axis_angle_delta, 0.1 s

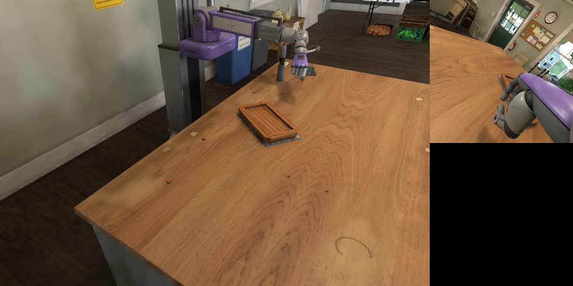R 724 -139 124, 13 -18 -98, 35 -91 21, 0, tips 17 36 104, 19 59 104, 6 36 87, -9 32 78, -18 32 71. Base. Camera 1133 -1475 698, -47 67 -58, 82 57 -2

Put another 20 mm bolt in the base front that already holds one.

position: -1.0 5.2 -1.2; rotation: 0.62 -0.24 -0.75 8.0; thumb: 0.0 0.0 0.0; index: 0.0 -0.1 -0.1; middle: 0.0 0.0 0.0; ring: 0.0 -0.1 -0.1; little: 0.0 0.0 0.0
base: 0.0 0.0 0.0
